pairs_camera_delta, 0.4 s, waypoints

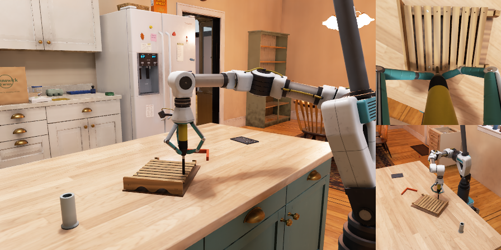R -16 129 1103, 1 97 23, 69 -18 70, 20, tips 0 -17 166, 14 8 166, -15 8 165. Base. Camera 446, -1 -98 -20

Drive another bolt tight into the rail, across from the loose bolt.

position x=+4 y=+1 z=-5 rotation rx=+5.6 ry=-0.8 rz=+4.0 grip=-15 thumb thumb_x=+0 thumb_y=+21 thumb_z=-15 index index_x=-21 index_y=-13 index_z=-15 middle middle_x=+24 middle_y=-17 middle_z=-20 | base forward=+0 left=+0 turn_left=+0.0
